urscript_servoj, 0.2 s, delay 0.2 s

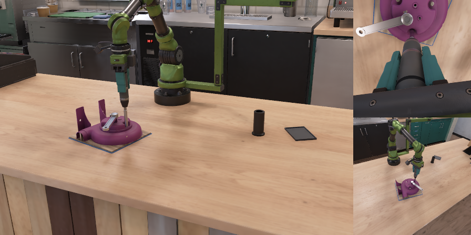R joints 5 27 15 81 -32 87 -120, 463 42 199, 0 1 -100, -97 -25 0, 33. Camera 1647 826 614, -84 -41 -36, -43 90 -2
servoj([0.0931, 0.4677, 0.2563, 1.4146, -0.5569, 1.5180, -2.0950])
rq_move(166)

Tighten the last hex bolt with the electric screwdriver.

servoj([0.0923, 0.4705, 0.2562, 1.4244, -0.5540, 1.5015, -2.0867])
rq_move(255)
